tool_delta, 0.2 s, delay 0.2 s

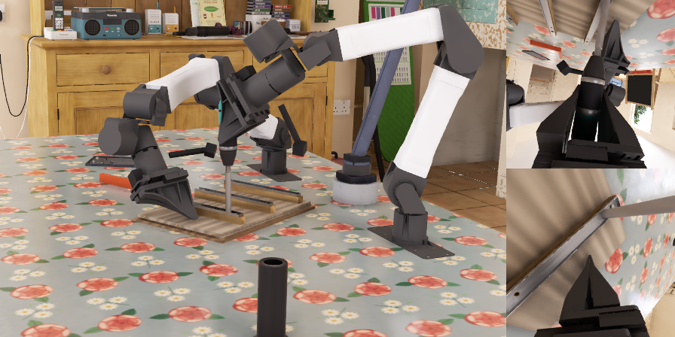R -106 446 1548, 42 79 -45, 42 -61 -68, 0. L -40 294 1550, -73 56 40, -48 0 -88, 34. Camera 473, 0 22 98, 100 -2 0

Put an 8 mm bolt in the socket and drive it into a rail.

R500500500500500500500 L500500500500500500490
